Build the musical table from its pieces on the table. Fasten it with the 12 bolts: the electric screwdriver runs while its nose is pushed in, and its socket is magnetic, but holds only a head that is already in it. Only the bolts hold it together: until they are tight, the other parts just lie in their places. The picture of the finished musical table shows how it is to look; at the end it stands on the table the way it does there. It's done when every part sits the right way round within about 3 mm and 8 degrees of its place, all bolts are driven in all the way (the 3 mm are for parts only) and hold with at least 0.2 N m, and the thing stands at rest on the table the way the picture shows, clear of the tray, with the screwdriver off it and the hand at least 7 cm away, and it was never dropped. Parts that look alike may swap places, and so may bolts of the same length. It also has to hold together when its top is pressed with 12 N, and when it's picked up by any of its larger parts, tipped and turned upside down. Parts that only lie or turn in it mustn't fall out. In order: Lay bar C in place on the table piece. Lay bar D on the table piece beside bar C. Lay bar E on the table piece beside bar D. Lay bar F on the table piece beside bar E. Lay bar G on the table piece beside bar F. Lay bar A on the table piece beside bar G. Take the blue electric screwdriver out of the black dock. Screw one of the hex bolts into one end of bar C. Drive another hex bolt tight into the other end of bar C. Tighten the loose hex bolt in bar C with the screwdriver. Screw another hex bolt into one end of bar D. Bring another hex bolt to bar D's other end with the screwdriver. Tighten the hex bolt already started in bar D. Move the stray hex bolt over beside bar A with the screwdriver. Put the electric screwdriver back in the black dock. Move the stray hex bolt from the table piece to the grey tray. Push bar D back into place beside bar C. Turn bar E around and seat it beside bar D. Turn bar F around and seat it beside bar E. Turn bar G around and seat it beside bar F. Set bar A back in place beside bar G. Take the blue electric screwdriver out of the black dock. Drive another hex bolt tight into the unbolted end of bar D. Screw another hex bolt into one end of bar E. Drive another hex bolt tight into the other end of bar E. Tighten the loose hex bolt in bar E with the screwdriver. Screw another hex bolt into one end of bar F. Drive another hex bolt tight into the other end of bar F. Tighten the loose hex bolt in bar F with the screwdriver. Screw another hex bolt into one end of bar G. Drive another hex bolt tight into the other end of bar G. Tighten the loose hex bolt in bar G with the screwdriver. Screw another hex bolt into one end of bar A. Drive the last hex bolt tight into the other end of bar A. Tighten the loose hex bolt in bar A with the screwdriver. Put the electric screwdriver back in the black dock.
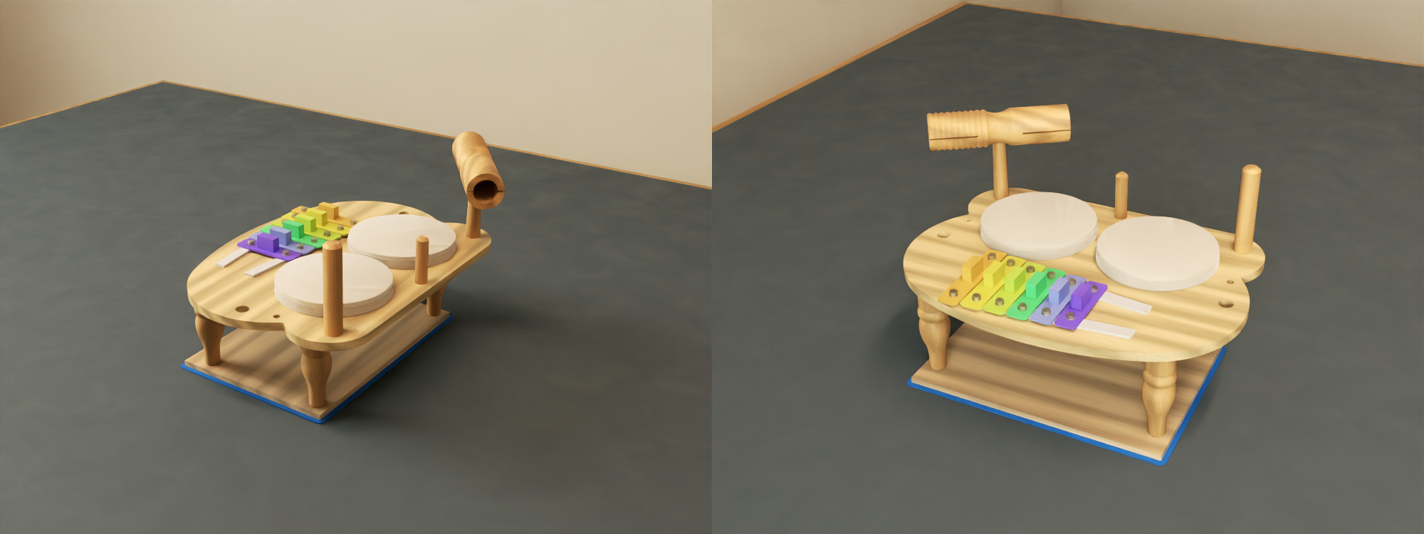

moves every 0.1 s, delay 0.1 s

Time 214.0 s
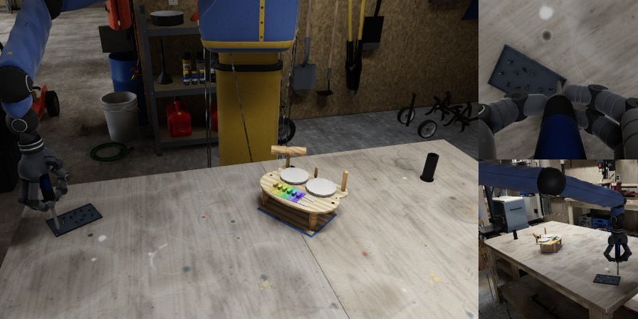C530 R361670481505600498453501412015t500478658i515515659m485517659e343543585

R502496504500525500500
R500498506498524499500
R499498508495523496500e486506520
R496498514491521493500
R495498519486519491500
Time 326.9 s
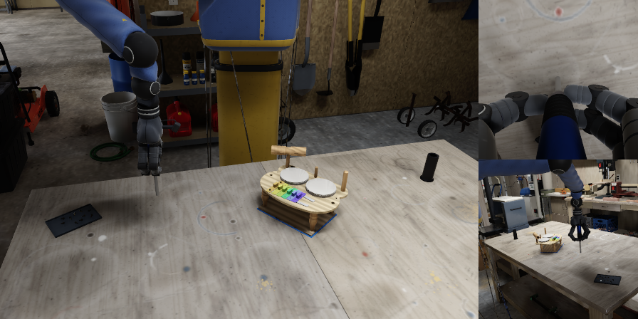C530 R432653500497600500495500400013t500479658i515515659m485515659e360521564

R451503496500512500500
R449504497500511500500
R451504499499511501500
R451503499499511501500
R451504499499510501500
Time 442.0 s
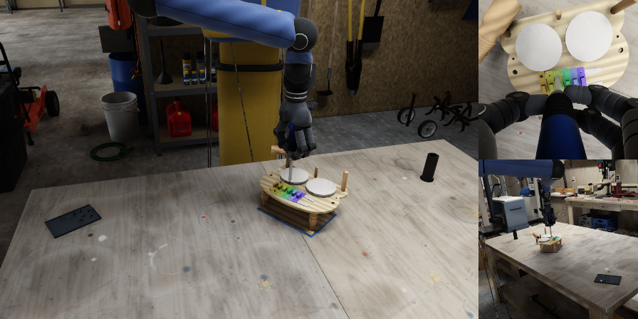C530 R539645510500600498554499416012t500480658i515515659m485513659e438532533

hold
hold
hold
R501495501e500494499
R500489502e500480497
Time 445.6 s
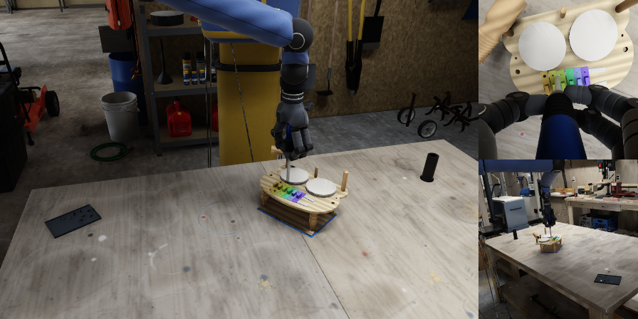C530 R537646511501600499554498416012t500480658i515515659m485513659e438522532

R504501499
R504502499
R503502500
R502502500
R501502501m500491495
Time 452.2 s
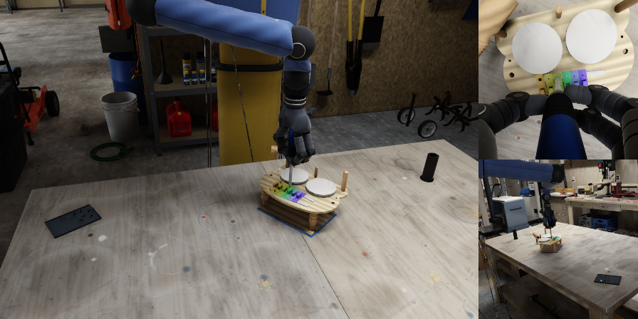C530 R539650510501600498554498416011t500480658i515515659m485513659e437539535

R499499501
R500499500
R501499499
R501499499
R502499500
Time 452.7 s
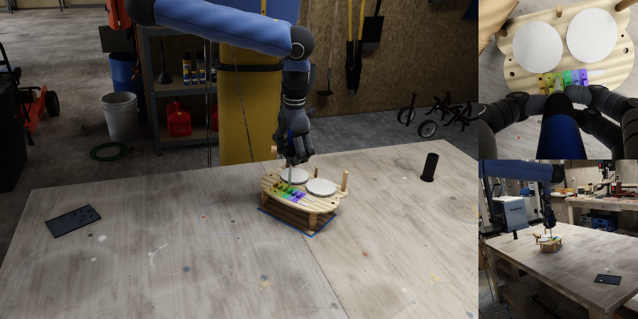C530 R538650509501600499554498416011t500480658i515515659m485513659e436539535

hold
R502499502
hold
hold
hold
hold
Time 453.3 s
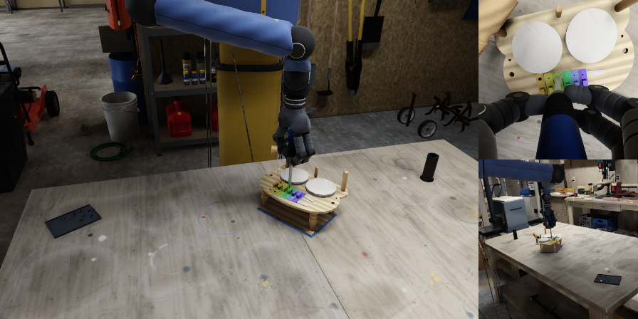C530 R539650510501600498554498416011t500480658i515515659m485513659e437539535

Re498537509
Rm500491495
hold
hold
hold
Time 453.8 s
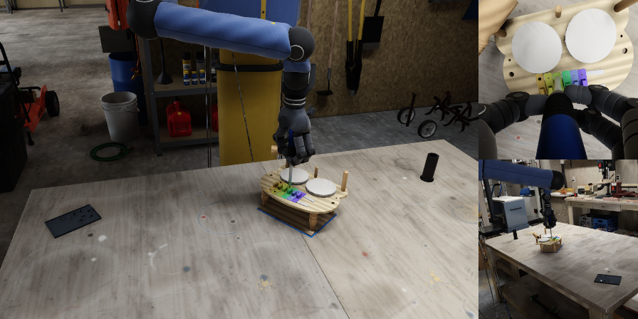C530 R539650510501600498554498416011t500480658i515515659m485513659e436547537

hold
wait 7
R501499501
R502499500
hold
R502499502
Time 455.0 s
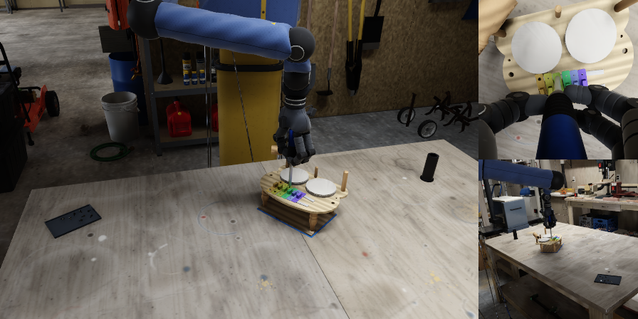C530 R539650509501600498554498416011t500480658i515515659m485513659e436548537

R502499503
R501499503
R499499503
R498499502
R498499500
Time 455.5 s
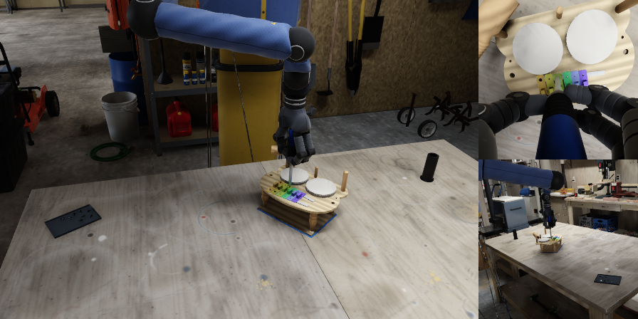C530 R539650510501600498554498416011t500480658i515515659m485513659e436548537

R499499499
R501500499
R502499498
R503499500
R503499502
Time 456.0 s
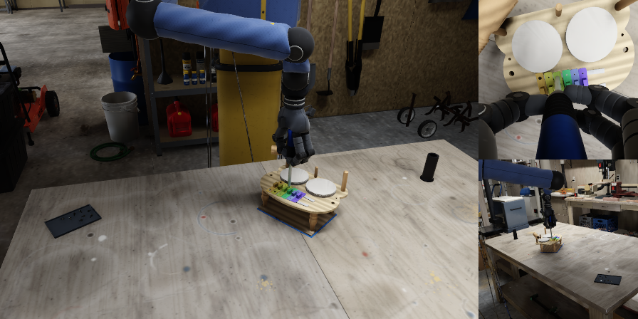C530 R538650509501600499554498416011t500480658i515515659m485513659e436548537

R502498503
hold
hold
hold
hold
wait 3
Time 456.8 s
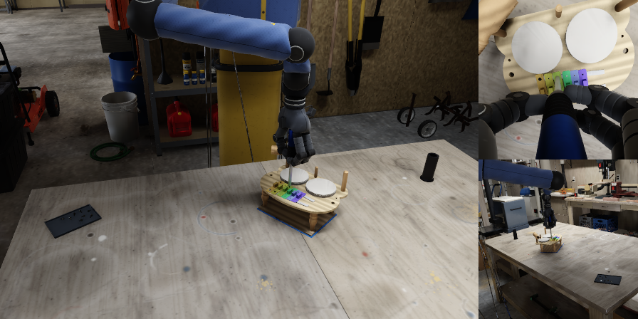C530 R539650510501600498554498416011t500480658i515515659m485513659e436548537

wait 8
Re501495499
R500499502e501491497
R500499502e501489497
R500499502e501490497
R500497502e501489497
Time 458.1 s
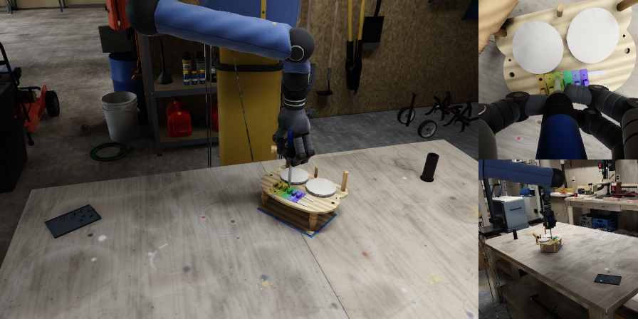C530 R538650510501600498554498416011t500480658i515515659m485513659e436545536

Re501490497
R500496501e501488497
R499498502e501489498
R500498502e501490498
R500498503e502490498
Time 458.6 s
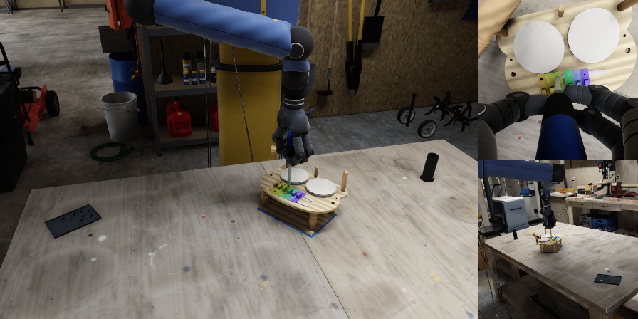C530 R538650510501600498554498416011t500480658i515515659m485513659e436538534

R500498503e503490498
R500498502e503489497
R500499502e503490497
R500498502e504490498
R499498502e504489498
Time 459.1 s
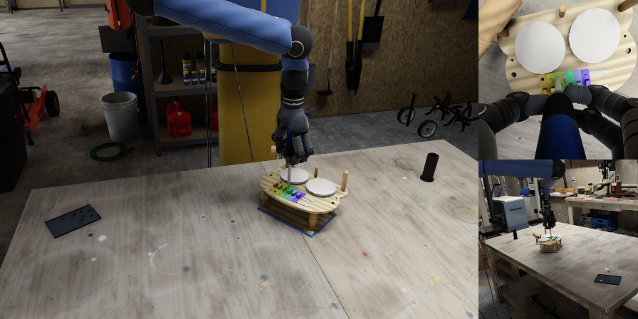C530 R538650511501600498554498416011t500480658i515515659m485513659e437532533

R499498503e504490498
hold
R500499502t500515491
R500499502
R500499502
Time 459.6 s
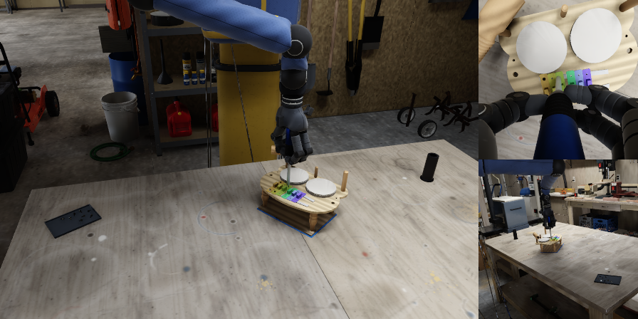C530 R537650511501600498554498416011t500480658i515515659m485513659e437528533

R499499502
hold
R499499502m500491496
R500498502
R500498502
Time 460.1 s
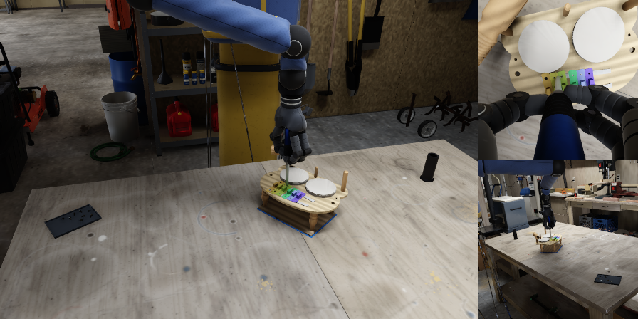C530 R536650512501600498554498416011t500480658i515515659m485513659e436528533

R500498502
R500498502
R500498502
hold
hold
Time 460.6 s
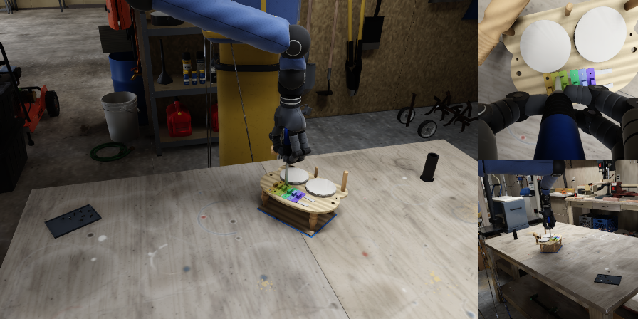C530 R536650513501600498554498416011t500480658i515515659m485513659e436528533

R500499502
hold
R500500502
R501502501
R501503501
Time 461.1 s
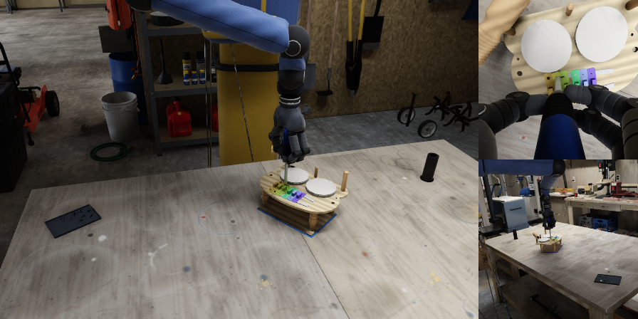C530 R535650513501600498554498416011t500480658i515515659m485513659e435528533

R501504501
R501505501
R502505501
hold
R501503502
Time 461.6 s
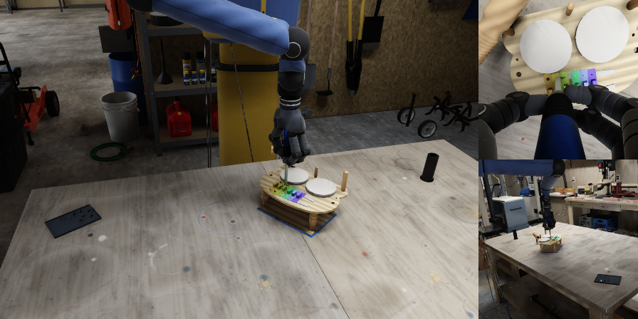C530 R536651513501600498554498416011t500480658i515515659m485513659e436529533

R500502502
R499502502
hold
R500501501
R500501501
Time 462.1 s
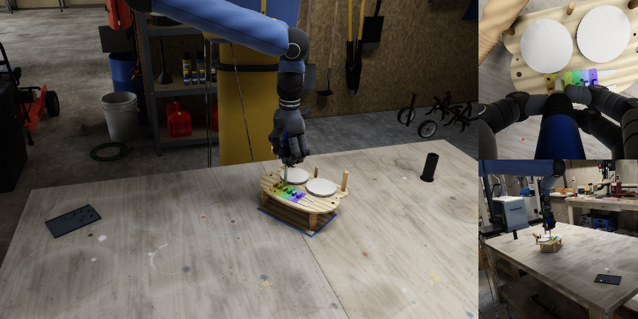C530 R535652513501600498554498416011t500480658i515515659m485513659e435529533

R500500500
hold
R501501500
R502501501
hold
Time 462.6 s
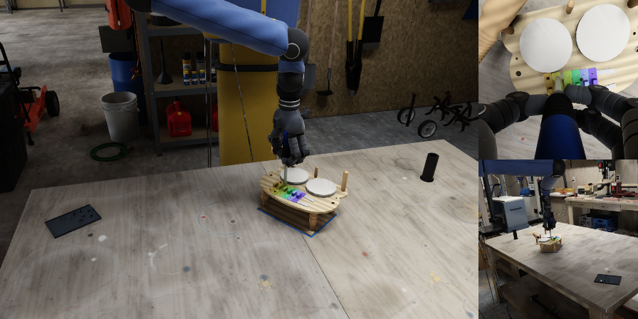C530 R535652513501600499554498416011t500480658i515515659m485513659e435529533

hold
R501501502
hold
hold
hold
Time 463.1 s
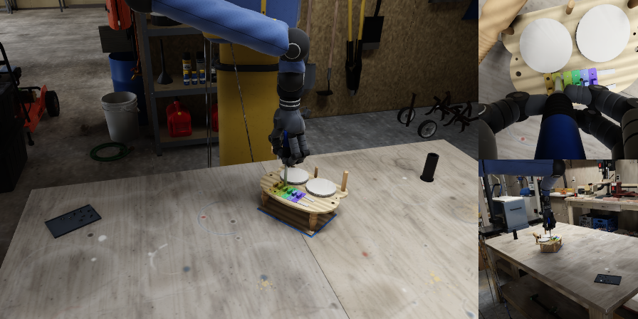C530 R535652513501600498554498416011t500480658i515515659m485513659e436529533

hold
hold
hold
hold
hold
hold
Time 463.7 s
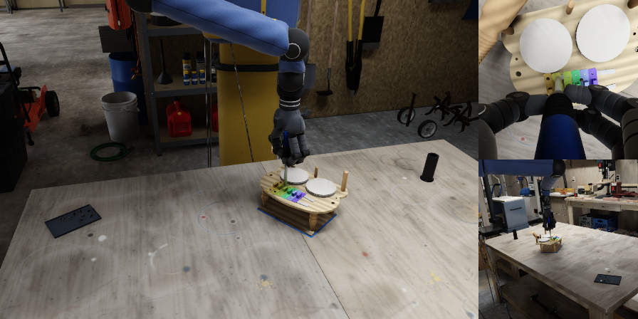C530 R535652513501600498554498416011t500480658i515515659m485513659e436529533

hold
hold
hold
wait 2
R501502502
R501503502
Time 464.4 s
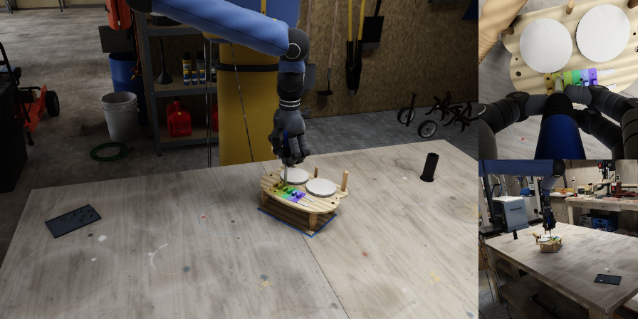C530 R535652513501600498554498416011t500480658i515515659m485513659e436529533

hold
R501502501
R501503501
hold
hold
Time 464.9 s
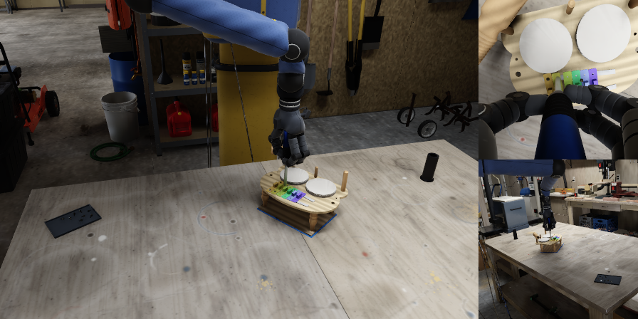C530 R535652513501600498554498416011t500480658i515515659m485513659e436530533

R501503501
Ri500485491
hold
R501503501
hold
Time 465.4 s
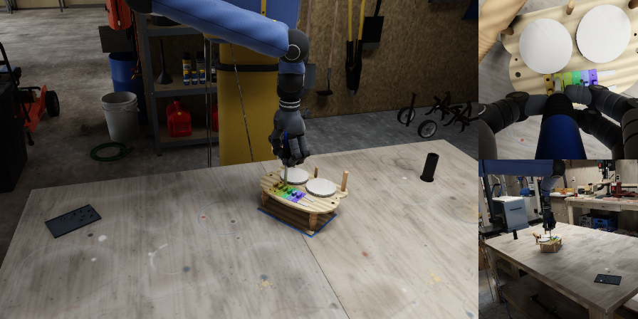C530 R535653513501600498554498416012t500480658i515515659m485513659e436530533

hold
hold
R500503501
hold
R501504501
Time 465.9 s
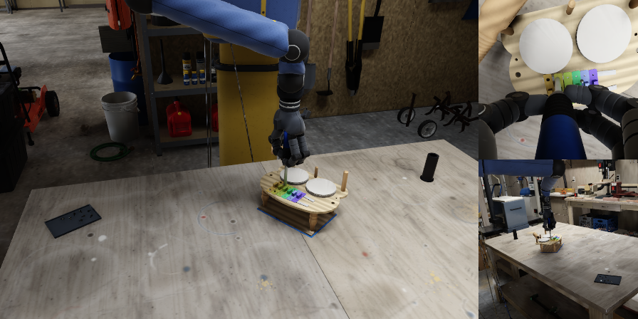C530 R535653513501600499554498416012t500480658i515515659m485513659e436530533

hold
Rt500516490i500487493m500488493
Ri500487494
hold
Re489564515
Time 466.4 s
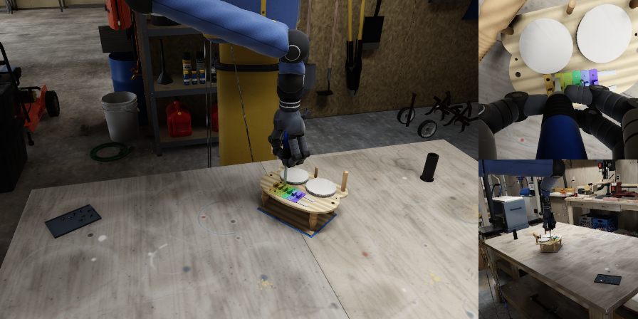C530 R536653513501600498554498416013t500479658i515516659m485514659e436530533

R500503501
Ri500486493
R500503501499500501500
R502504502m500488494
hold
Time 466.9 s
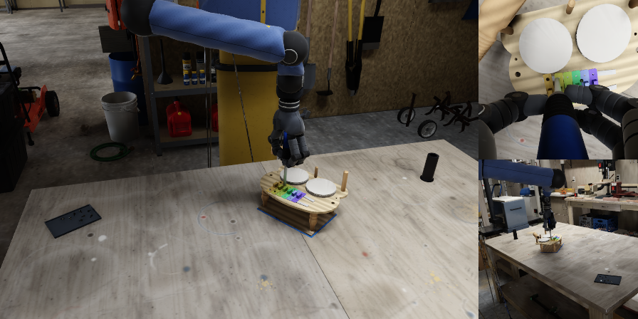C530 R535653513501600498554498416013t500479658i515516659m485514659e433545537

hold
R500503501
hold
hold
hold
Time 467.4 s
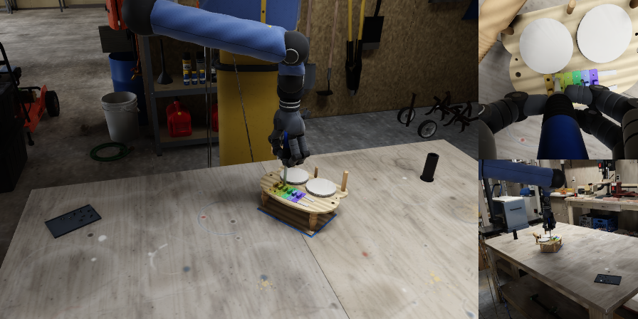C530 R535653513501600498554498416014t500479658i515516659m485514659e433545537

hold
Re499519505
hold
hold
hold
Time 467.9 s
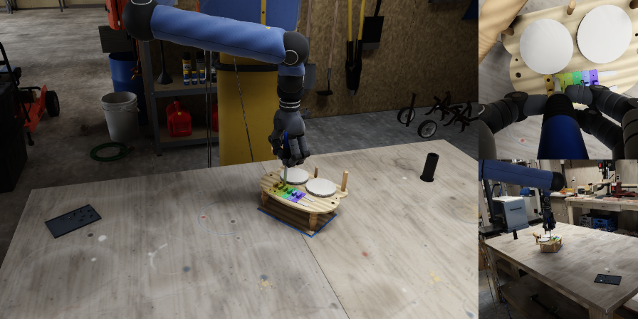C530 R536653513501600498554498416014t500479658i515516659m485514659e432549538

hold
hold
hold
hold
hold
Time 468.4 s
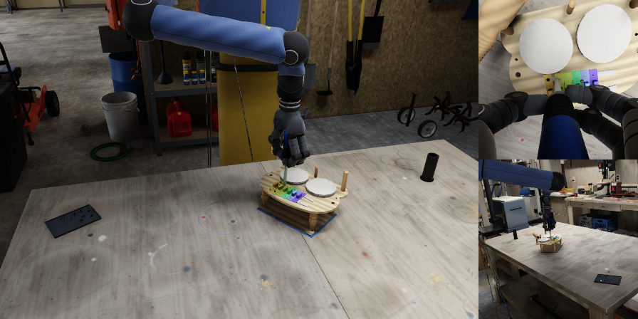C530 R536653513501600498554498416014t500479658i515516659m485514659e433549538

R500505501m500488493
hold
hold
Re500512504
hold
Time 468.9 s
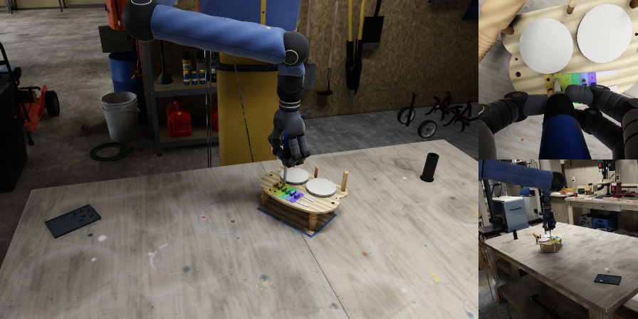C530 R535653513501600498554498416014t500479658i515517659m485514659e433551538

hold
hold
hold
hold
hold
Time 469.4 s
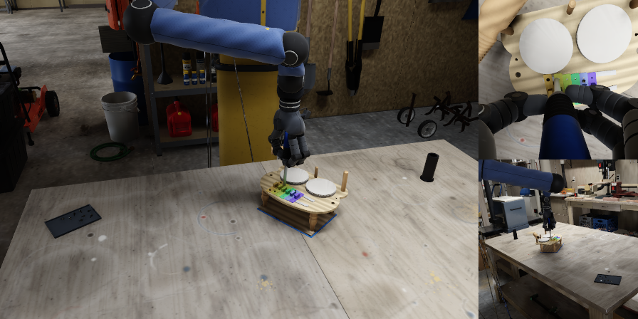C530 R536653513501600498554498416014t500479658i515517659m485514659e433552538

hold
hold
hold
hold
hold
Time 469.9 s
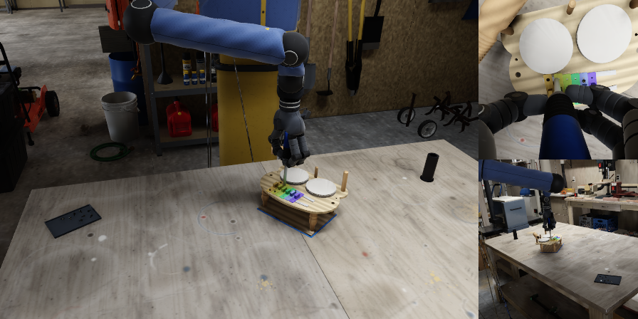C530 R535653513501600498554498416014t500479658i515517659m485514659e432552538

hold
hold
R501500502e501496499
R501497503e501490497
R501497502e500488496
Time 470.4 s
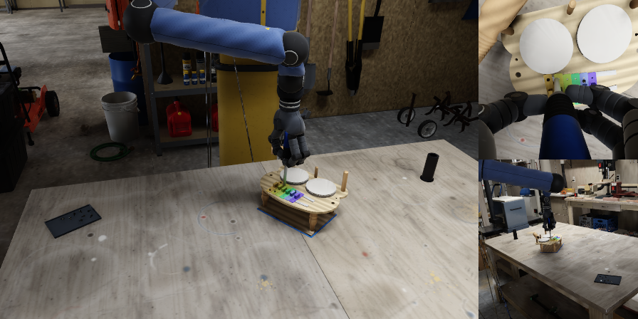C530 R536653513501600498554498416014t500479658i515517660m485514659e433551538

R501498502e500489497
R501498502e500488497
R500497501e501487497
R500496501e501488497
R501495500e501487497
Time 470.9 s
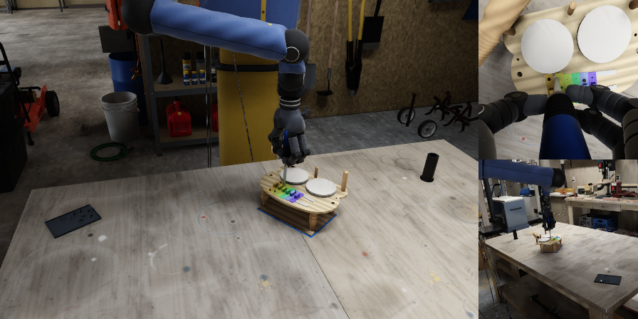C530 R535652513500600498554498416015t500479658i515517660m485514659e433542536

R501495500e502487497
R502495500e501488497
hold
R501497501
hold
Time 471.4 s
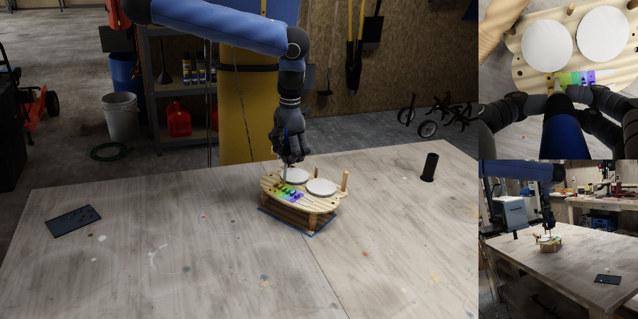C530 R535651513500600498554498416015t500479658i515517660m485514659e434537535

hold
hold
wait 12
R501497501500500499500e498497500
R502496500499500498500e494493499
R501496500499500497500e494491499
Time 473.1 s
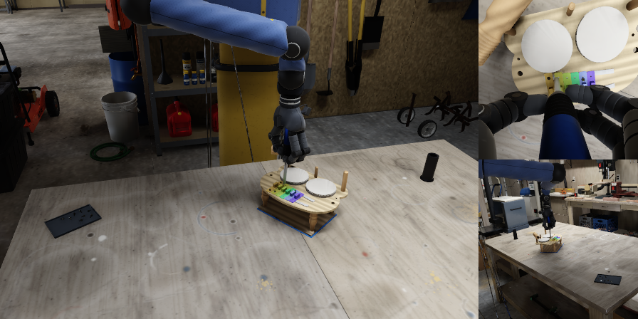C530 R535650513501600498554498416015t500479658i515517660m485514659e433536534

R501499501e498491499
hold
R501500501
hold
hold
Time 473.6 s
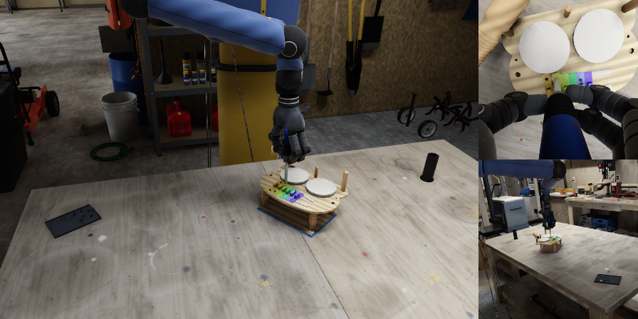C530 R536650513503600497554496416015t500479658i515517660m485514659e432533534

hold
hold
hold
hold
hold
Ri500484492
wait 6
R501499501
R501501502
R500503502
R500504501
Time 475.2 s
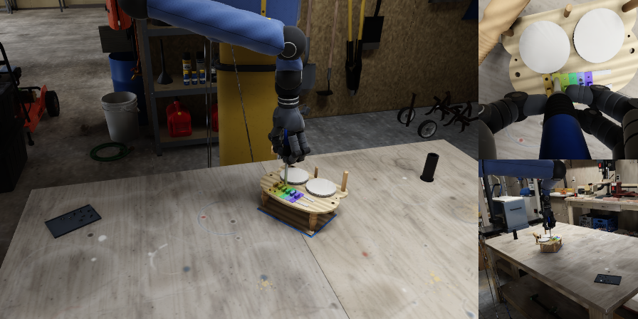C530 R536651513503600498554496416015t500479658i515517660m485514659e432534534

R501503501
R501503501
R501504501
hold
hold
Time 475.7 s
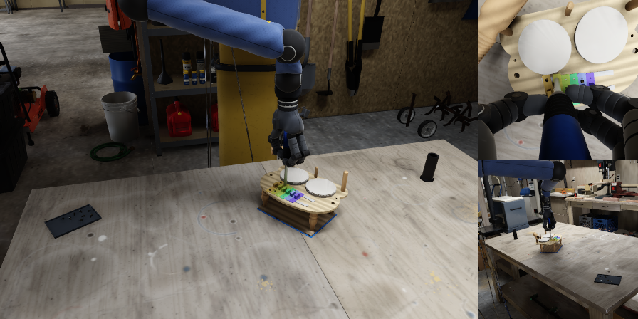C530 R536653513504600497554496416015t500479658i515517660m485514659e432535534

hold
R501503501
hold
hold
R500502502
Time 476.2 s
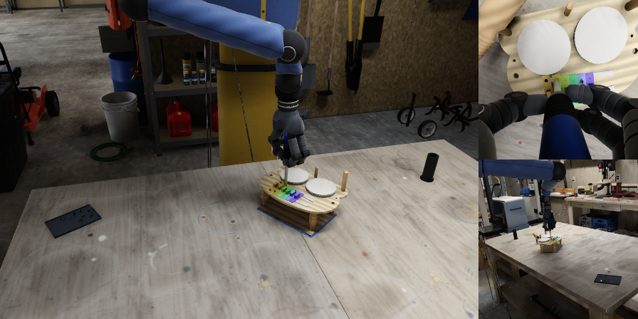C530 R536653513504600497554496416015t500479658i515517660m485514659e432535534

R500503502
hold
hold
Rm500488494
Rt500517491
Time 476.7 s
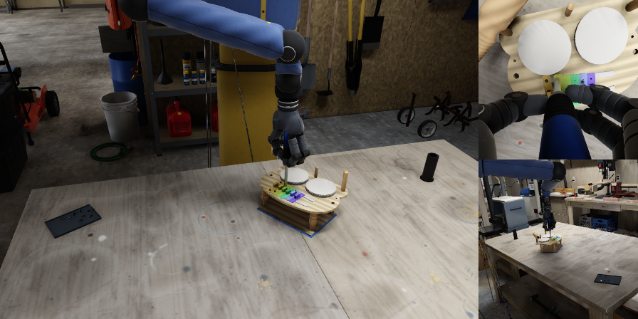C530 R536653513504600497554496416014t500479658i515517660m485514659e432535535

hold
hold
hold
hold
Re493558515
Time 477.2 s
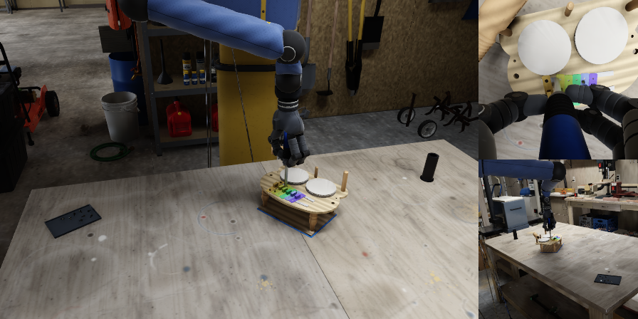C530 R536653513504600497554496416014t500479658i515517660m485514659e432535535

hold
hold
hold
R502504502
hold
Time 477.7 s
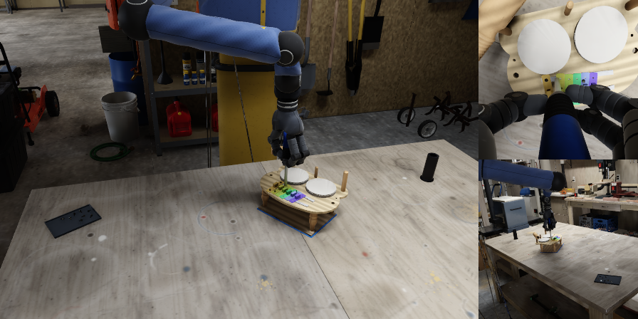C530 R535653512504600497554496416015t500479658i515517660m485514659e430549538

Ri500484491
hold
R500503501i500484492
hold
hold
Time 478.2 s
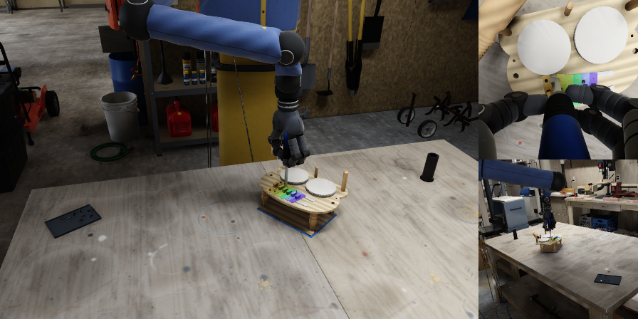C530 R536653513504600497554496416015t500479658i515517660m485514659e430549538

hold
hold
hold
hold
Rt500517490
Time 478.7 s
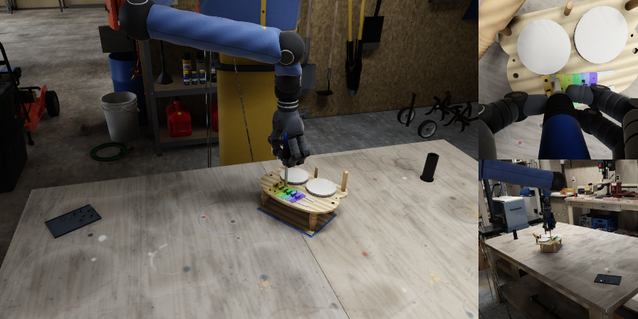C530 R536653513504600497554496416015t500479658i515517660m485514659e430549538

hold
R500504502
hold
hold
hold
